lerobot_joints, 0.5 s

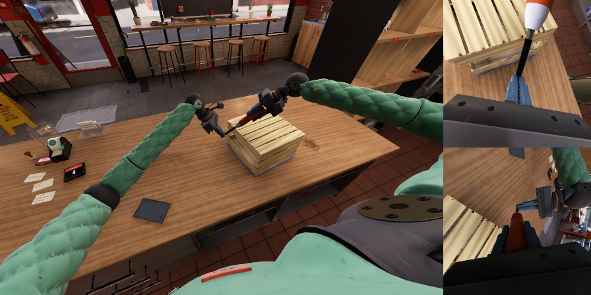R joints 34 82 -37 122 -71 53 -128, 644 -379 1101, 29 65 -70, 30 63 71, 30. L joints 53 6 -58 90 76 -87 134, 700 -258 984, -25 -52 -81, -91 43 0, 2. Torso joints 763. Base. Head -21 46. Camera 138 -37 1522, 64 -25 -73, -36 -93 0
{"right_j1.pos": 33.8, "right_j2.pos": 82.0, "right_j3.pos": -36.6, "right_j4.pos": 121.8, "right_j5.pos": -71.2, "right_j6.pos": 52.7, "right_j7.pos": -127.7, "right_grip.pos": 28, "left_j1.pos": 52.7, "left_j2.pos": 6.4, "left_j3.pos": -57.7, "left_j4.pos": 89.8, "left_j5.pos": 75.9, "left_j6.pos": -87.0, "left_j7.pos": 133.6, "left_grip.pos": 2, "t1.pos": 762.6, "forward.pos": 0.0, "left.pos": 0.0, "turn_left.pos": 0.0, "pan.pos": -21.2, "tilt.pos": 45.9}

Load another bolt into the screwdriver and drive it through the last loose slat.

{"right_j1.pos": 33.9, "right_j2.pos": 81.7, "right_j3.pos": -36.8, "right_j4.pos": 121.8, "right_j5.pos": -71.7, "right_j6.pos": 52.9, "right_j7.pos": -127.3, "right_grip.pos": 19, "left_j1.pos": 52.3, "left_j2.pos": 6.8, "left_j3.pos": -57.4, "left_j4.pos": 89.6, "left_j5.pos": 76.2, "left_j6.pos": -86.8, "left_j7.pos": 132.8, "left_grip.pos": 3, "t1.pos": 762.7, "forward.pos": 0.0, "left.pos": 0.0, "turn_left.pos": 0.0, "pan.pos": -21.2, "tilt.pos": 45.9}
